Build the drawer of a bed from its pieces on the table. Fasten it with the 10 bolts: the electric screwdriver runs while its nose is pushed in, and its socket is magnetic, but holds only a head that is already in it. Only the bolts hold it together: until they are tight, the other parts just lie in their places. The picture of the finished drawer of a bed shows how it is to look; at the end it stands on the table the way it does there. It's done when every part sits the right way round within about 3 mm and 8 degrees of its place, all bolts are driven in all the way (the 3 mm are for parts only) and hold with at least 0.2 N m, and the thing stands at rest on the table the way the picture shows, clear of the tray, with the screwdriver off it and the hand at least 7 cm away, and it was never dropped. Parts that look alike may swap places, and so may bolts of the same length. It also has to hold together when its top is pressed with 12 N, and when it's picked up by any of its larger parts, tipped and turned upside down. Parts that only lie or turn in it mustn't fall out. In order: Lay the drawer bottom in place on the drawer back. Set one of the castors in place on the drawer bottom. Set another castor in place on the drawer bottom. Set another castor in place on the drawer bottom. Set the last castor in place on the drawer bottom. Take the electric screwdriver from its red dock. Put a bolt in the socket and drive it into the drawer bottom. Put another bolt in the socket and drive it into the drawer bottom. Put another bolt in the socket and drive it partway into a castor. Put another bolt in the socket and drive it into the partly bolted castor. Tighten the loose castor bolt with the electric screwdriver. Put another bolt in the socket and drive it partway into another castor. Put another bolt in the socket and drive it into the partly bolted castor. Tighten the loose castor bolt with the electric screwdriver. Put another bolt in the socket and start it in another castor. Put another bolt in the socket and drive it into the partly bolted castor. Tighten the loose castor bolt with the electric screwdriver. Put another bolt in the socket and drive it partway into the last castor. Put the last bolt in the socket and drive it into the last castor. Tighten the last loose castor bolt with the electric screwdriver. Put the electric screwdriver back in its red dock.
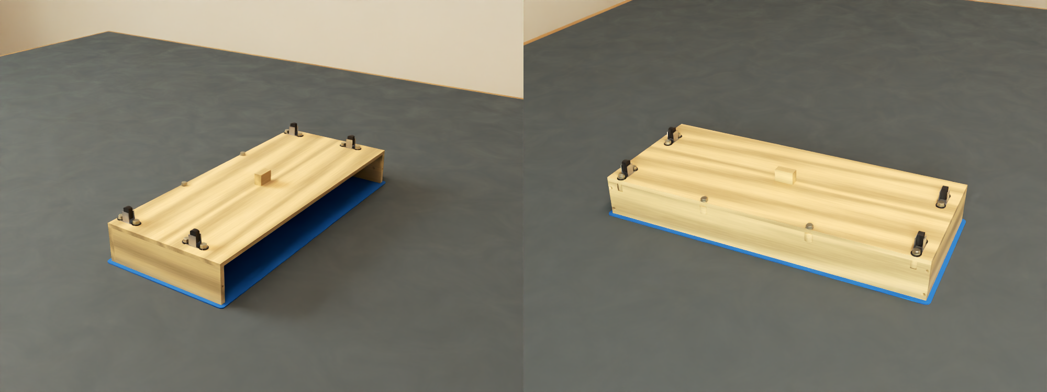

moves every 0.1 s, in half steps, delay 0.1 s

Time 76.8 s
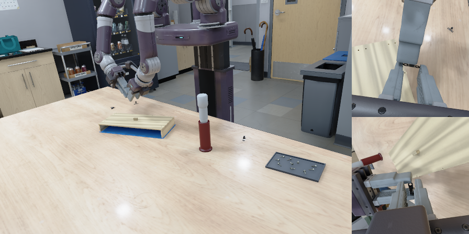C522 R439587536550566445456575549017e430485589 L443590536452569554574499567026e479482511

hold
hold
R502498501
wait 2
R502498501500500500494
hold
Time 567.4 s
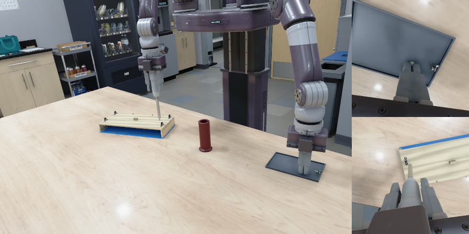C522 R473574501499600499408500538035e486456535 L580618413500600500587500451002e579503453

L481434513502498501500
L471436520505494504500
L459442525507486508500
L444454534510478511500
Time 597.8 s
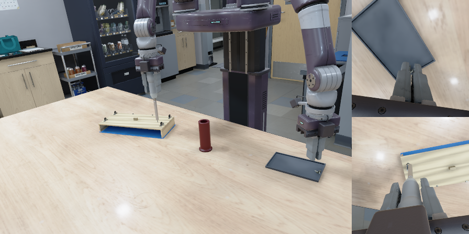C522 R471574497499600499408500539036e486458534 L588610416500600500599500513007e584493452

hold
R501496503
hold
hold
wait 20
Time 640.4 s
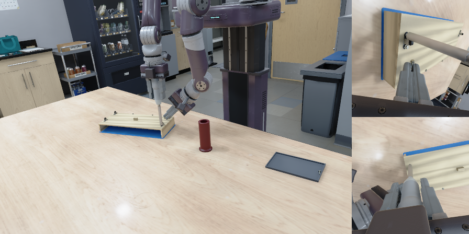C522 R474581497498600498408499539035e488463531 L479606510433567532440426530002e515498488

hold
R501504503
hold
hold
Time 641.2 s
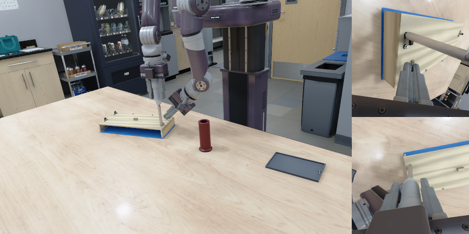C522 R474581497499600498408500538035e487463531 L479606510433567532440426530002e515498488

R501504503
hold
hold
hold
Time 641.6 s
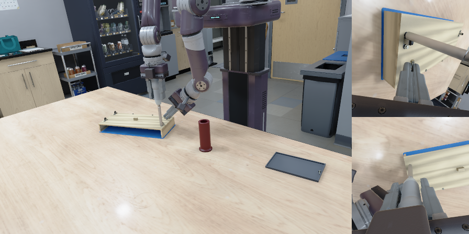C522 R474581497499600498408499538035e487463531 L479606510433567532440426530002e515498488

hold
hold
hold
R501500503
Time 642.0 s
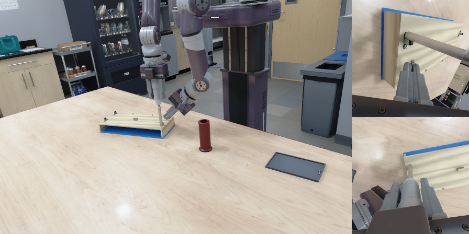C522 R474581497499600498408499538035e487463531 L479606510433567532440426530002e515498488

R501498503
hold
hold
hold
hold
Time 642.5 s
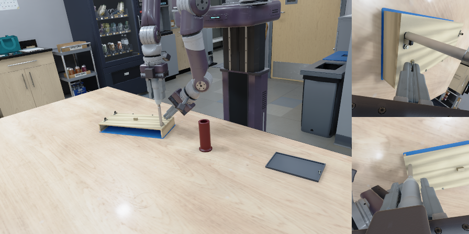C522 R474580497499600498408499539035e487463531 L479606509433567532440426530002e515498488

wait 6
R501502503
R501504503
R501506503
hold
R501504503
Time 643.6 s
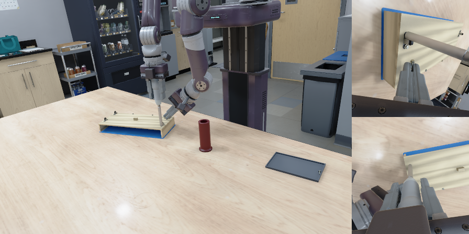C522 R474581497498600498408499539035e487463531 L479606510433567532440426530002e515498488

R502506501
hold
R499506502500502500500
hold
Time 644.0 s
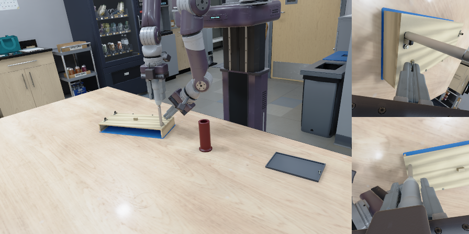C522 R474581496498600499408499539035e488464531 L479606510433567532440426530002e515498488

R501506503
R501506503
R501506503
R501508503
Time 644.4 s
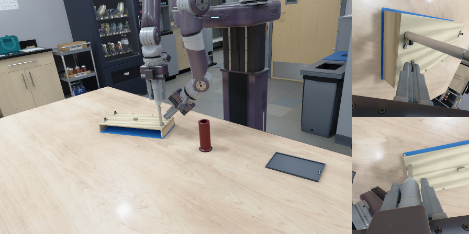C522 R474581496499600499408499539035e487464531 L480606510433567532440426530002e515498488

hold
hold
hold
hold
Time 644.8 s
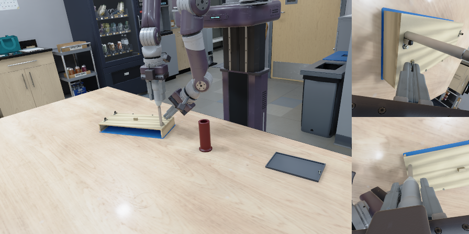C522 R474582496499600499408499539035e487464530 L480606510433567532440426530002e515498488

hold
R500508504
R501508503500502500500
R501506503
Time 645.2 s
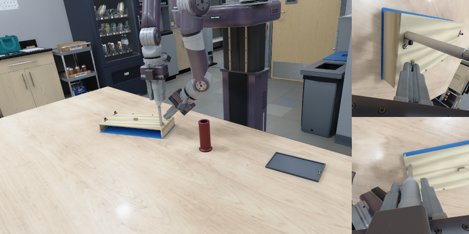C522 R474582496499600499408499539035e487464530 L480606510433567532440426530002e515498488

hold
R500508504
hold
hold
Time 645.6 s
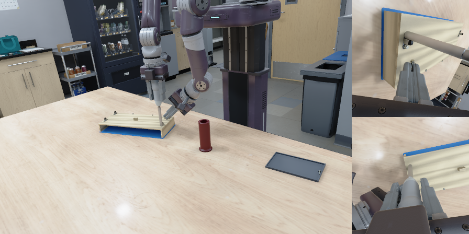C522 R474582496499600499408499540035e487464530 L479606510433567532440426530002e515498488

R501506503499502502500
hold
hold
hold
R500508504
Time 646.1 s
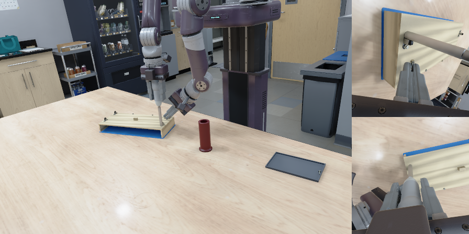C522 R474582496498600499409499541035e487464530 L480606510433567532440426530002e515498488

hold
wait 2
R501506503500502500500
hold
hold
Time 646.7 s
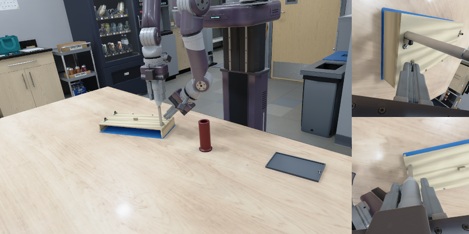C522 R474582496499600499409499541035e487464530 L480606510433567532440426530002e515498488

R500506504
hold
hold
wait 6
L500504500
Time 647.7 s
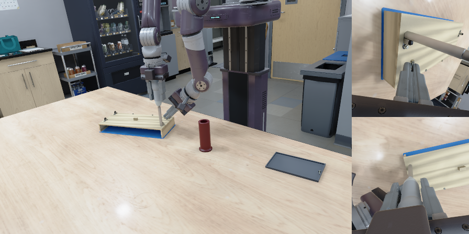C522 R474582496499600499409499541035e487464530 L480606510433567532440426530002e515498488

L501512498
L501514498
R500504504 L502510501
R499500506 L502504501
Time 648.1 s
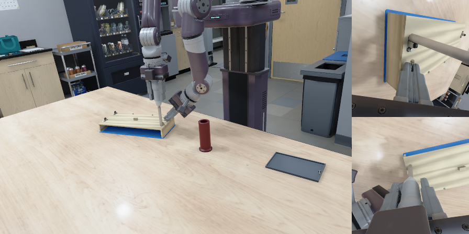C522 R474582496499600499409499541035e487464530 L479608509433567532440426530002e516501488

R500498504
R499494502
R499486502
R499478502
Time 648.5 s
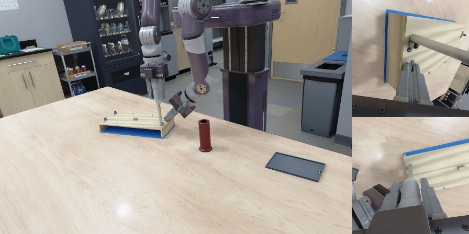C522 R474581496499600498409500541035e487463531 L479608509433567533440425530002e516501488

R497472501
R499482502
hold
R502496501
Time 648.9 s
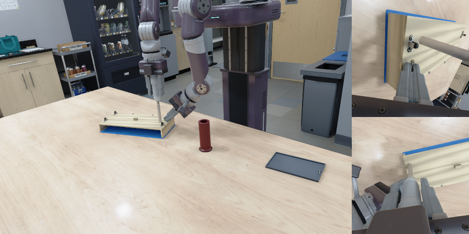C522 R474577497498600499409499541035e487460532 L479608509433567532440425530002e516501488

hold
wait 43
R499496506
R498494514500498500500
R497492521500496500500 L502498501
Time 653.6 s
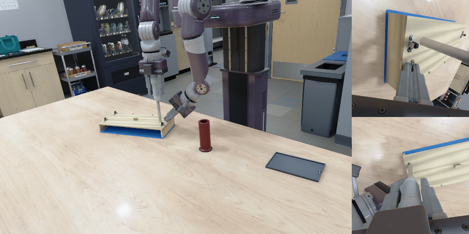C522 R474577497498600499409499541035e487460532 L479608509433567533440425530002e516501488

R496490522 L502492501
R495490520500498500500 L508482497
R499494517500498500500 L518472495
L534466489
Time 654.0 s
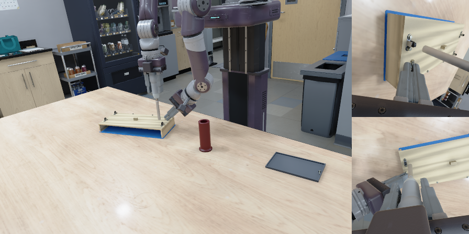C522 R472575501499600499408499539035e486457534 L481606508433567532440426530002e516499487

L545466484497504501500
L548474474492510503500
L541482469487520505500
L522488468477532507500
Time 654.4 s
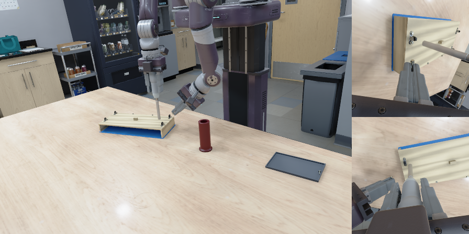C522 R473575502499600499408499539035e486457534 L490600503434567532443426536002e521493480

L503494470469542510500
L491496472463550513500
L488498474460554514500
L485498475462554515500
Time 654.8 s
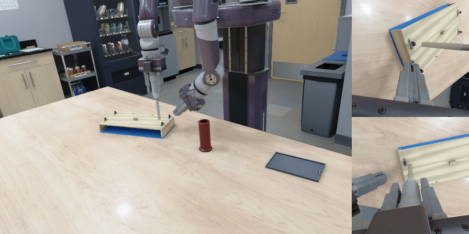C522 R473575502499600499408499539035e486457534 L490599497439570537467435569002e525489474

L485496475464554516500
L485496475464554516500
L482498476464554516500
L481500475468554516500
